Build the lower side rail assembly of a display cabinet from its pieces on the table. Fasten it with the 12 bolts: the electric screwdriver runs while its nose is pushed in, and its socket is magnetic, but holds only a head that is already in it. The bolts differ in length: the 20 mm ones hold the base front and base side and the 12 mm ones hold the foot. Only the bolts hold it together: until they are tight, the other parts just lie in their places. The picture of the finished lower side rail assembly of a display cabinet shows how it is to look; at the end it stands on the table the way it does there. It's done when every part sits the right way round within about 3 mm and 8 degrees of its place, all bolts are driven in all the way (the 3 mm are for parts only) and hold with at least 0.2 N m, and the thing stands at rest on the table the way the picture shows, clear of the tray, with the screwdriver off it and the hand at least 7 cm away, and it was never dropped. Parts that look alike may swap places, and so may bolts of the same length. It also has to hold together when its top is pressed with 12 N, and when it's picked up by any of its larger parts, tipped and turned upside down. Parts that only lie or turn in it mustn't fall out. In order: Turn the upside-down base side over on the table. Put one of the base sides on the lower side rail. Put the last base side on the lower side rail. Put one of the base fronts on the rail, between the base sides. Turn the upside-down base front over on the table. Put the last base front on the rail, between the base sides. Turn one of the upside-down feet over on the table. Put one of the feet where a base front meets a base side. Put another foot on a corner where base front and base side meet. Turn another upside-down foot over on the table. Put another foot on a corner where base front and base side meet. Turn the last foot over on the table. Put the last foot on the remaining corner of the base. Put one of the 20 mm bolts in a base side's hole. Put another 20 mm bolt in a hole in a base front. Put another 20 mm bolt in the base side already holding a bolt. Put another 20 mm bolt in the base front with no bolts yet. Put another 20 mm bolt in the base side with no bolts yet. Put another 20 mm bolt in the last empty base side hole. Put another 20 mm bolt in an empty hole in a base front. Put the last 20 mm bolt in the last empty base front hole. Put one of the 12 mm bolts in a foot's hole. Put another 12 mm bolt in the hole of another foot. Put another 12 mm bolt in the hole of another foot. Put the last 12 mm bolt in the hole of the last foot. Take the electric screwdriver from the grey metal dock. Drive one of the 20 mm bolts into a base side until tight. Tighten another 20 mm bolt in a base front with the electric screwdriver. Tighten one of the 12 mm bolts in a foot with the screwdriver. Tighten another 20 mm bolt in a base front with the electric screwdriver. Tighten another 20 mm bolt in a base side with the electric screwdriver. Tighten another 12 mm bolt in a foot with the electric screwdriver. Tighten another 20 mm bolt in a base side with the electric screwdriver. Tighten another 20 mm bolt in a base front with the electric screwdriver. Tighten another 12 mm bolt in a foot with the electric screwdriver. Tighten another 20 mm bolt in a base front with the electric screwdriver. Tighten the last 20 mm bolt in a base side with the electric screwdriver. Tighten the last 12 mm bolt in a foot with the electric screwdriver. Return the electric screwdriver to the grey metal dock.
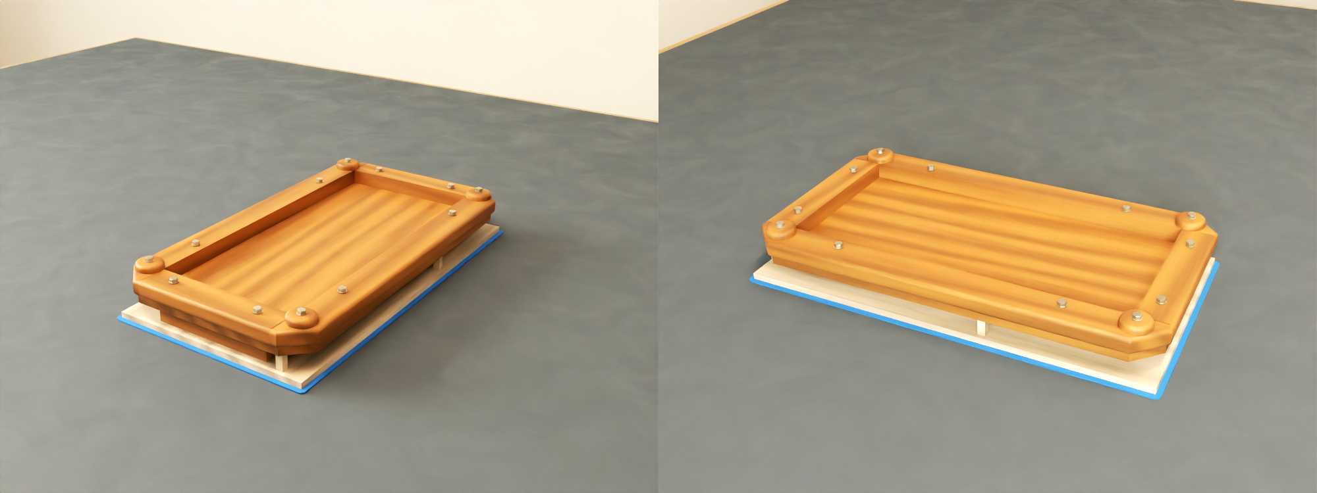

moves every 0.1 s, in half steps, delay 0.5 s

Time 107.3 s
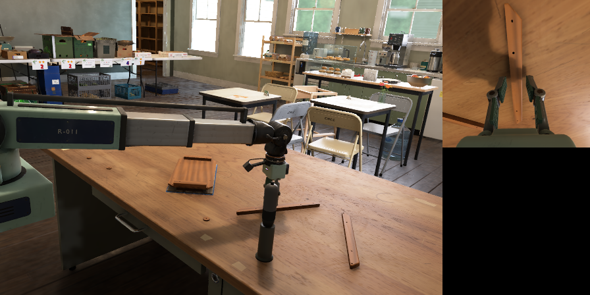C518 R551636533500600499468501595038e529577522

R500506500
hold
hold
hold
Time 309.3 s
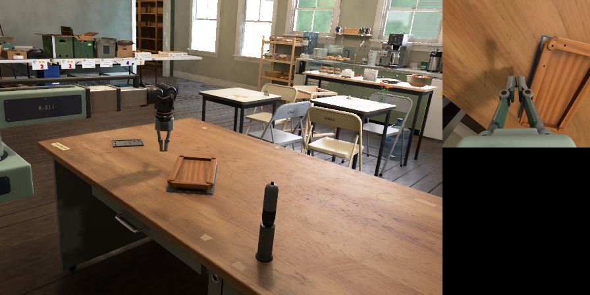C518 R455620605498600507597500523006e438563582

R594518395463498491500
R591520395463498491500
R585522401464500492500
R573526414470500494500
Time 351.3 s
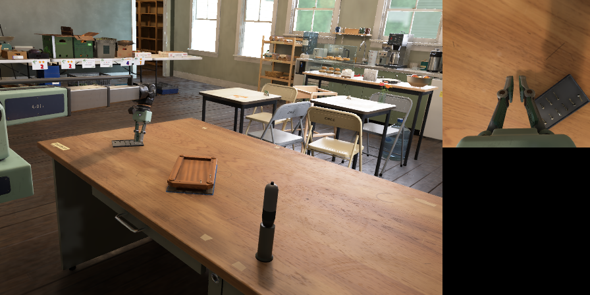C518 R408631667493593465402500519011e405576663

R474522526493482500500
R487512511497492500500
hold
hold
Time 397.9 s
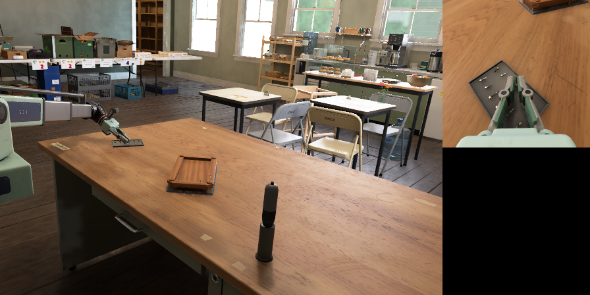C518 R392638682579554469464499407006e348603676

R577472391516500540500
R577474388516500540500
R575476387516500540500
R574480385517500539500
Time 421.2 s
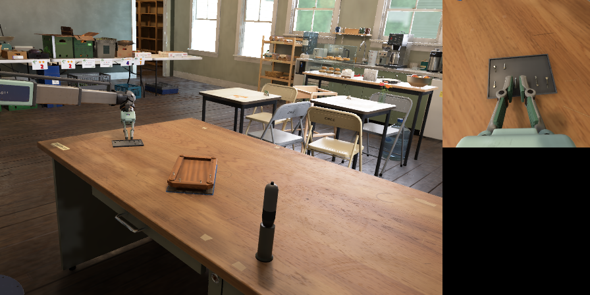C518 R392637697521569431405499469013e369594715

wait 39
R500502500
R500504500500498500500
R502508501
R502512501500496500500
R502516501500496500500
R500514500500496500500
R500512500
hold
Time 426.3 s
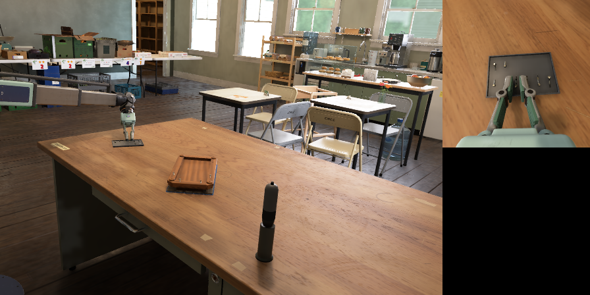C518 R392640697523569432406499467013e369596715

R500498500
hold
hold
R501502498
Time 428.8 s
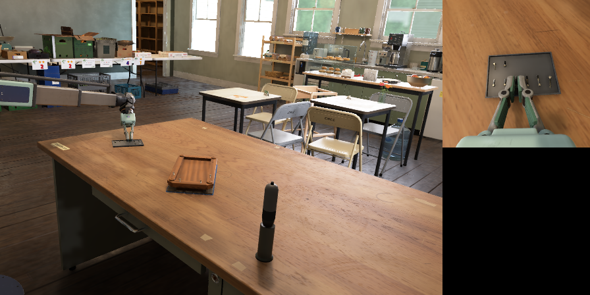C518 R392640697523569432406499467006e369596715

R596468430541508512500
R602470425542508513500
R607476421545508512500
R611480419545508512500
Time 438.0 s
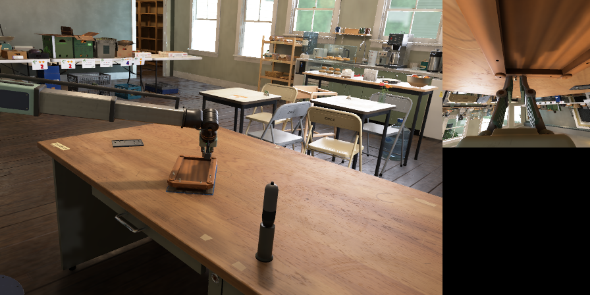C518 R493630625497579561400502492013e471581587

R384508577453492497496
R387510577455492495500
R388510575455492495500
R386510574453492494500
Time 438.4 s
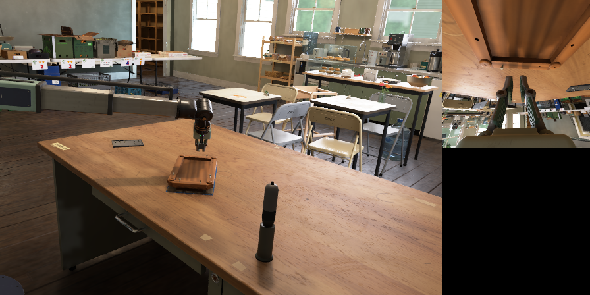C518 R482625632497587549401502489013e459573601

R385510576453492494500
R387510580454492492500
R387510580454492492500
R387510577454492492500
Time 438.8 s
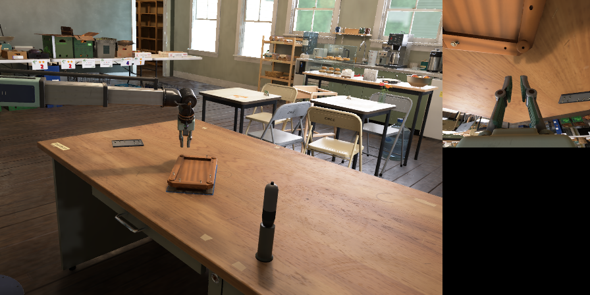C518 R461627646498597523401501484011e441570624

R384510575454492492500
R383510576455492490500
R381510578455492490500
R381512578455492490500
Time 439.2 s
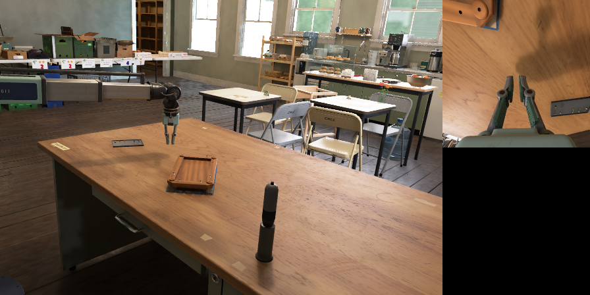C518 R445628657501600500402501480011e423570647

R383510579455492488500
R386508578455490488500
R386510578455490488500
R389514578456492489500
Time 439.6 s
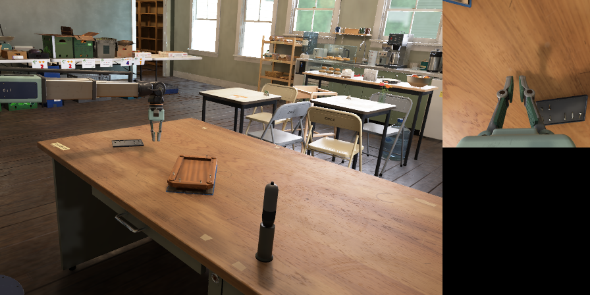C518 R427629669506597476403500475011e404574670

R395522573459494488500
R405528565464494489500
R427530549471494492500
R451528531482496495500
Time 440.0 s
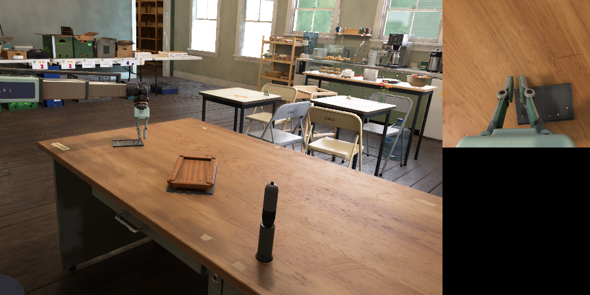C518 R406631683515585450405500470011e383580692

R474520513
hold
R496504502
hold
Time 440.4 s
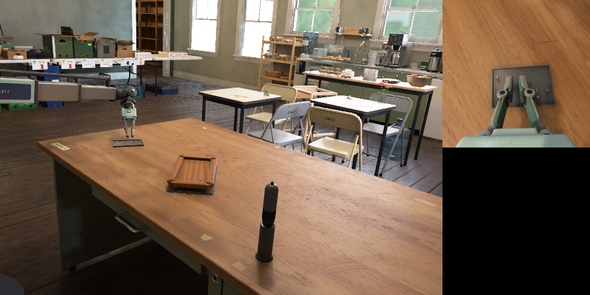C518 R391635693522573436406499467011e366590710

hold
hold
hold
hold
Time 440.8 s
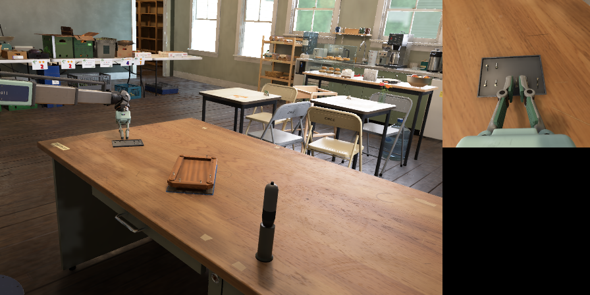C518 R387638696524569432406499466011e363594713

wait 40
R500502500
R501504498
R501508498
R501512496
R501514496500498500500
R500514497
R501512498
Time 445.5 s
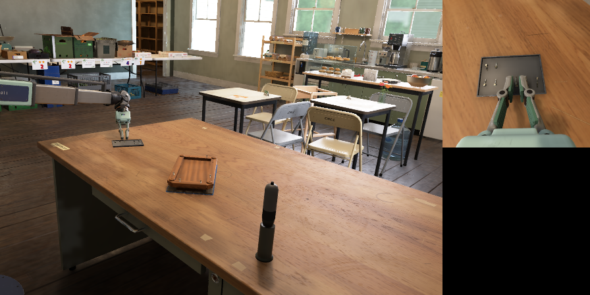C518 R387638696524569432406499466011e363594713

hold
R500504500500500500489
hold
hold
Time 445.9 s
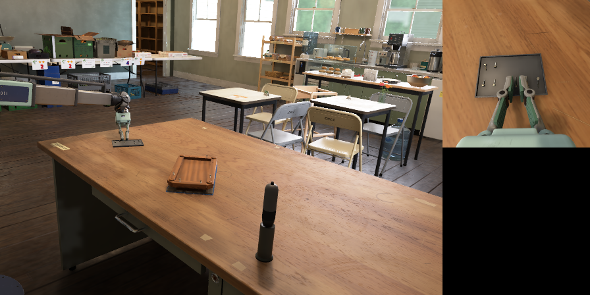C518 R387640695524569432406499465011e363596713

hold
hold
hold
hold
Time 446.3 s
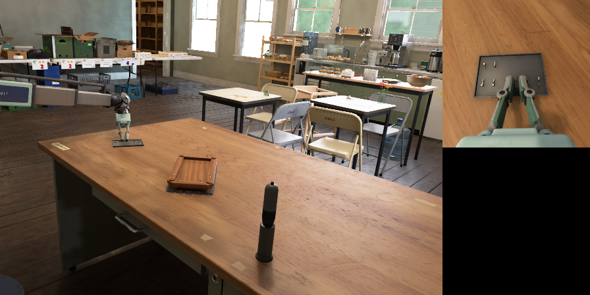C518 R387640695524569432406499465006e363597713

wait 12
R500498500
R500494500
R503486500
R505478496
R516474487506502502500
R531474473514502505500
R554470455526504508500
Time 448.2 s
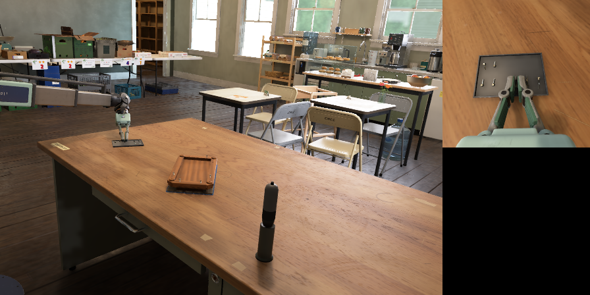C518 R387640695524569432406499465006e363596713

R573466439534506511500
R584466427540508513500
R590468421544508514500
R593476421545508512500
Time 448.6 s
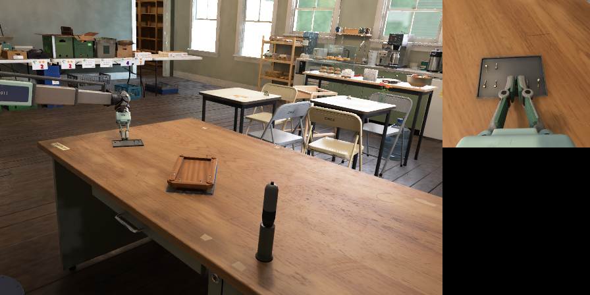C518 R388637694524570433406499466006e365592710

R595480420548508512500
R597484422546510511500
R600486421546508511500
R600488424546508511500
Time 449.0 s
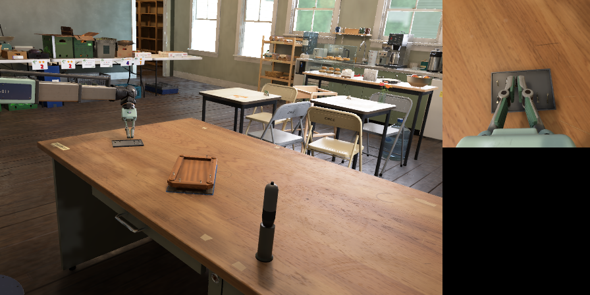C518 R399632685517583446405499469006e379581693

R600490424546508511500
R599490423547510509500
R598488420547510509500
R599488418547508509500
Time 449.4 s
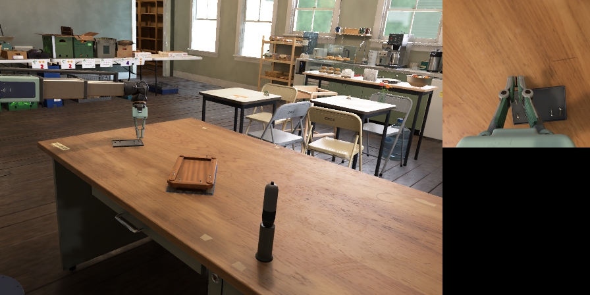C518 R417629670507596471404499474006e396573670

R599490418549508507500
R601492420549508507500
R603490421547510506500
R603490421547510506500
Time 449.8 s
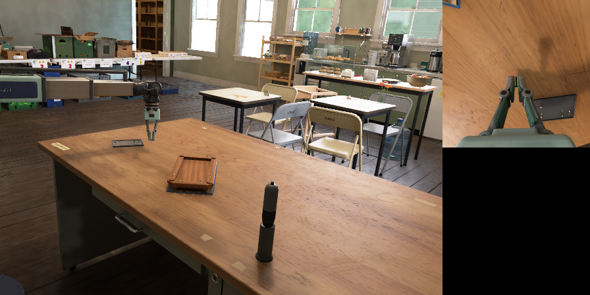C518 R433627658500600497402500478006e413569646

R600492421547508506500
R597494422548508505500
R597498422547508503500
R585508432541508504500
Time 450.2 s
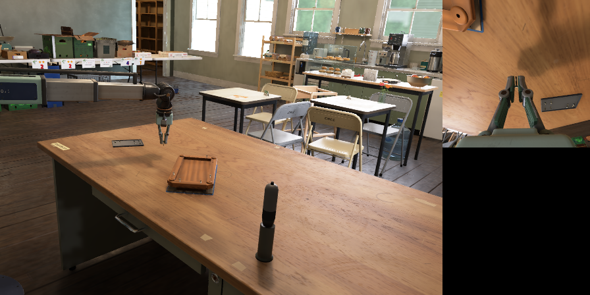C518 R447626647497598520402500482006e430569622

R568520445532506503500
R543526467520504502500
R523526482512502501500
hold
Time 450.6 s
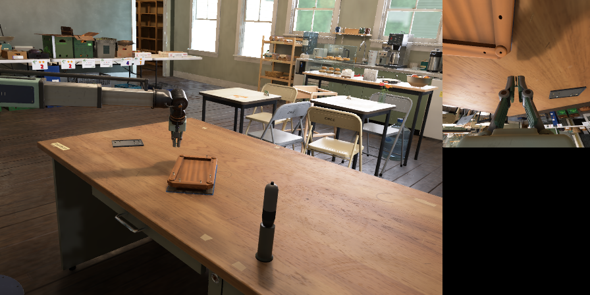C518 R463625634495589545401501487006e445573599

R502510497
hold
hold
hold
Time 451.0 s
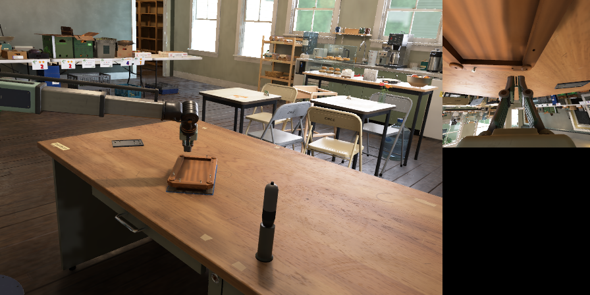C518 R474628626495580560401501490006e454580587

hold
hold
hold
hold
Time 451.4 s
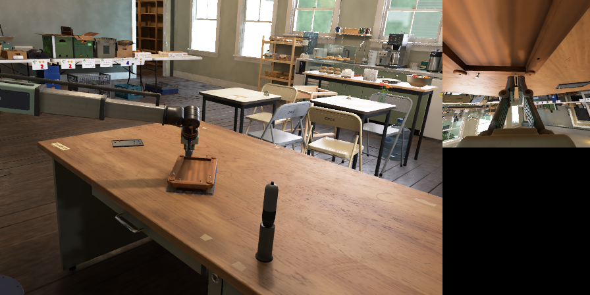C518 R474629626495579561401501490006e454581587

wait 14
R500502500
hold
R502504501
R502506501501500498500
R502506501
R500506500
R500506500
R500508500
R500510500
R500510500
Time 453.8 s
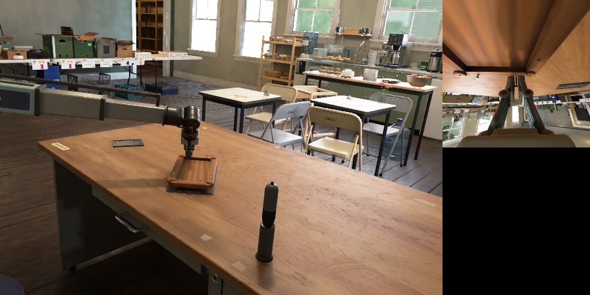C518 R474630626495579561401501490006e454582587

R500508500
R500506500500500500514
R500504500500500500503
hold
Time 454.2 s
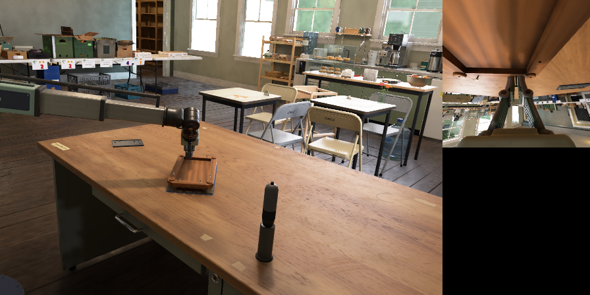C518 R474631626495579561401502490006e454583587

hold
hold
hold
hold
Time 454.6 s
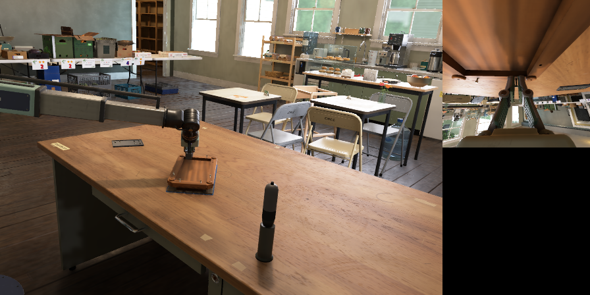C518 R474632626495579561401502490018e454584587

hold
hold
hold
hold
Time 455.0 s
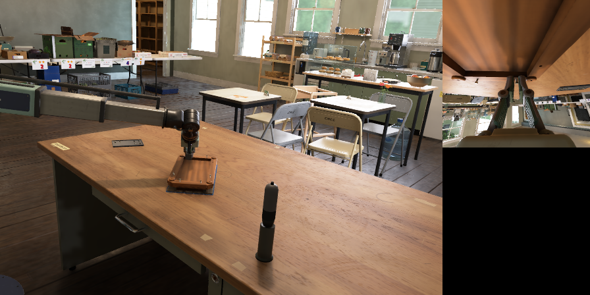C518 R474632626495579561401502490008e454584587

hold
hold
hold
hold
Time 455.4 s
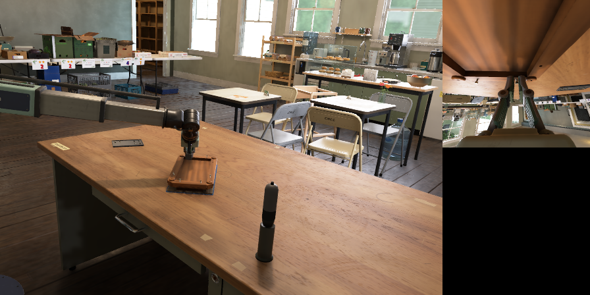C518 R474632626495579561401502490008e454584587

hold
hold
hold
hold
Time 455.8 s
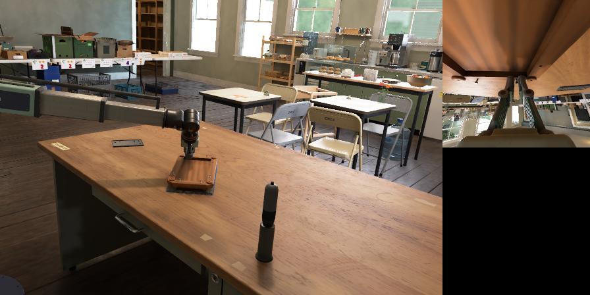C518 R474632626495579561401502490008e454584587

hold
hold
hold
hold
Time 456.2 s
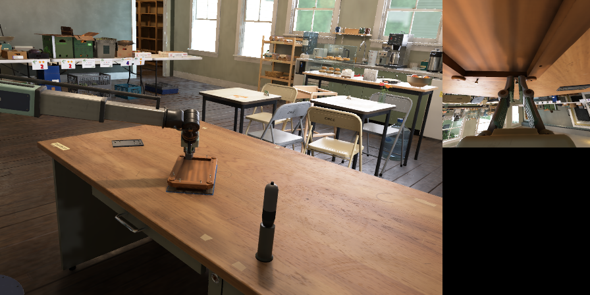C518 R474632626495579561401502490008e454584587

hold
hold
hold
hold
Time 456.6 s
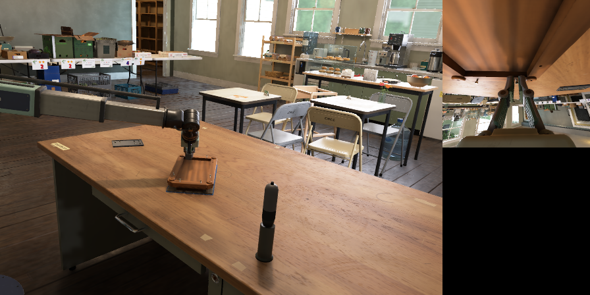C518 R474632626495579561401502490008e454584587

hold
hold
hold
hold
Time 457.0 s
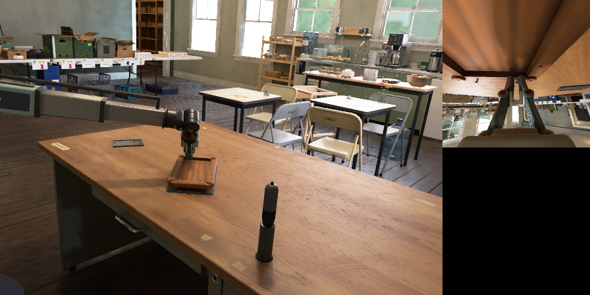C518 R474632626495579561401502490008e454584587

hold
hold
hold
R500498500500500500505
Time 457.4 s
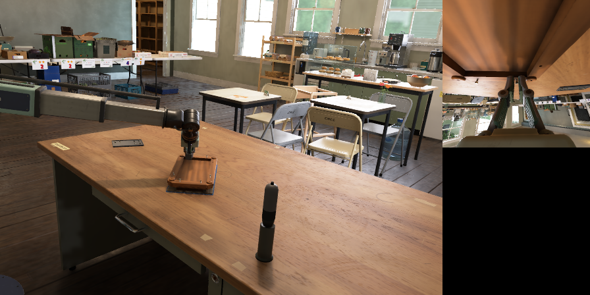C518 R474632626495579561401502490008e454584587

R501494498
R500486500
R497480500498500499500
R487474508494500498500
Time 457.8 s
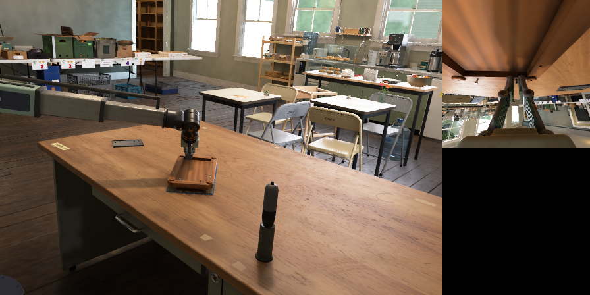C518 R474632626495579561401502490008e454584587

R471470521486498500500
R448470539477496498500
R422476558465494497500
R404486570457492494500
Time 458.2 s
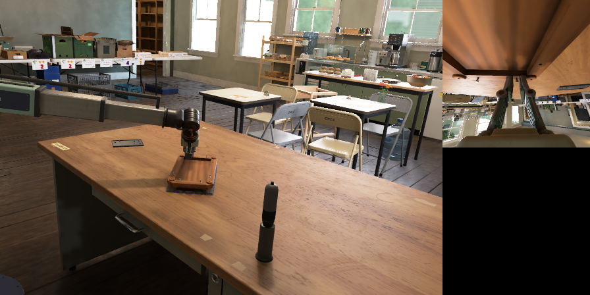C518 R474630626495579561401502490013e454583587

R394498574453492494500
R390508576450490494500
R389514578450490494500
R389512581449490493500
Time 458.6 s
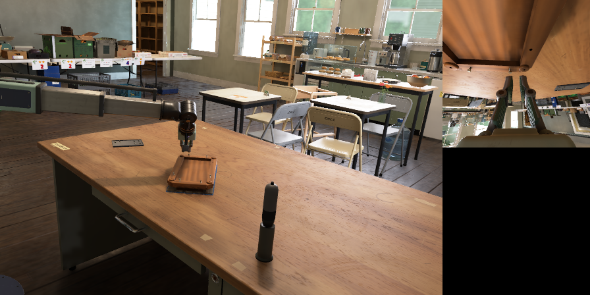C518 R467626631495585552401502488013e447576595

R391512582450490491500
R392510580451490490500
R392510580451490490500
R390510579451492490500
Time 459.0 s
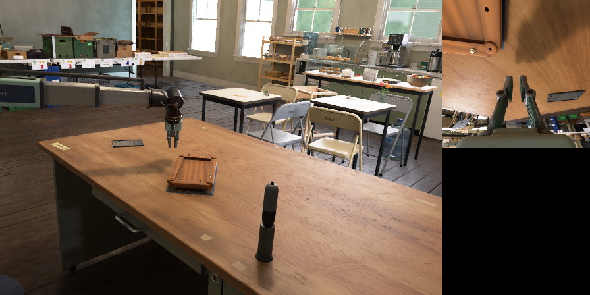C518 R450627643496596528401501483013e431571618

R391510582451492490500
R391510582451492490500
R391510582450490487500
R390510584450490487500
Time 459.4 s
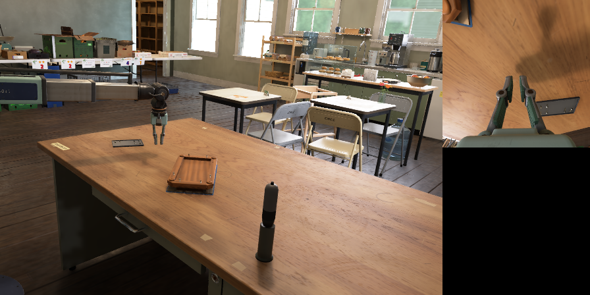C518 R430629657501600497403501477013e413570642

R388510585452490485500
R388510585452490485500
R388512585452490485500
R393516581453492487500
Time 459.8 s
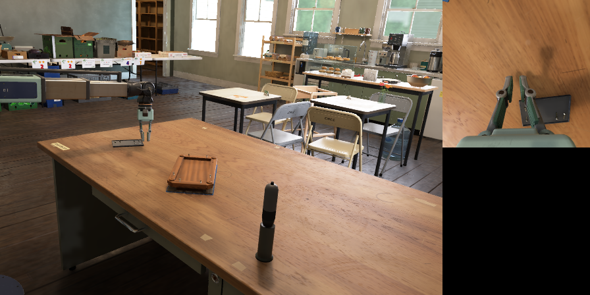C518 R415630669507596474404500473013e394574667

R403524576458492487500
R421530559466494489500
R445532540477496491500
R468526521486498495500
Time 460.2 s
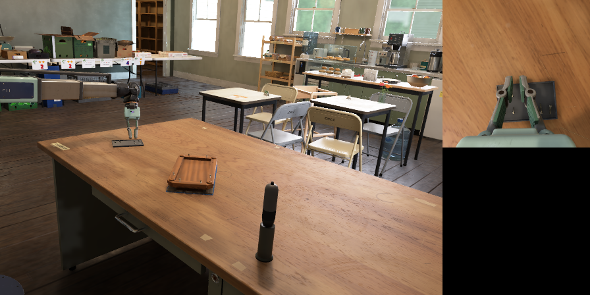C518 R397632682517585450405500467013e374581691

hold
R495508504
hold
hold
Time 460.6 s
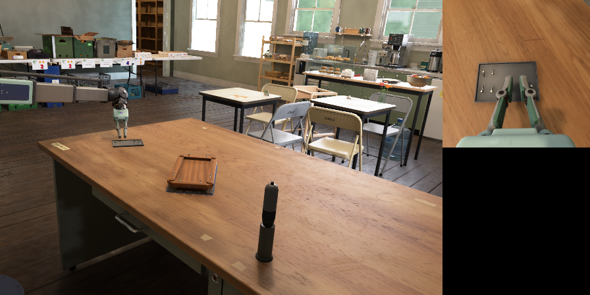C518 R382636693525570434407499464013e359591709

hold
hold
hold
hold
